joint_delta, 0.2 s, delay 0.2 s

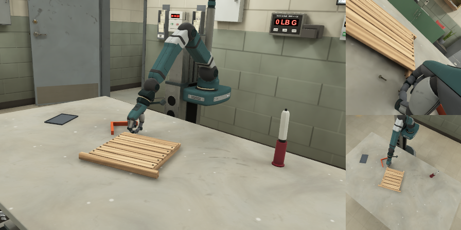R joints 90 42 98 2 3, 75 -629 3, 3 -2 -100, -4 -100 2, 0, tips 18 40 105, 19 53 107, 7 44 67. Torso joints 508. Base. Camera 977 -1580 501, -57 77 -29, 79 60 6

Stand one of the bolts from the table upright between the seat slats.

R500491502508500500t501504498i501496498m500501497 B500500500
